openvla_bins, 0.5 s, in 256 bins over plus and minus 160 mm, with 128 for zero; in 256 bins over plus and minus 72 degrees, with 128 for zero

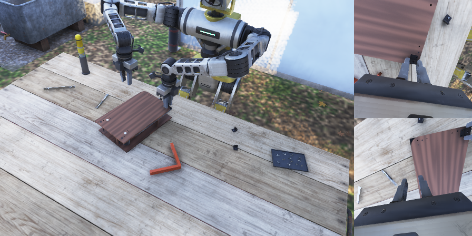R -234 -175 1218, -6 72 69, 79 46 -40, 29. L -43 -67 1248, -6 71 70, 64 -51 57, 19. Base. Camera 921, 6 -71 -70

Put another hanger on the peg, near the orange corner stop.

128 128 128 128 128 128 68 128 125 125 128 128 128 79 128 128 128
